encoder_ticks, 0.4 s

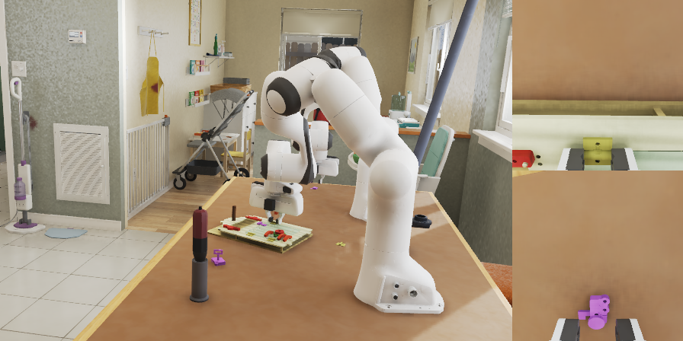R joints -30 23 -22 146 33 15 -164, 286 -733 38, 0 0 -100, -99 16 0, 27. L joints 10 42 40 121 -49 35 -28, 400 -82 38, 1 0 -100, -92 39 0, 20. Camera 208 1623 590, 15 -96 -22, -99 -16 4
1708,2305,1792,3709,2425,2223,183,27,2161,2522,2504,3421,1494,2450,1730,20

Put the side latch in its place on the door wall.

1668,2339,1839,3698,2464,2193,153,27,2161,2522,2504,3421,1494,2450,1730,0
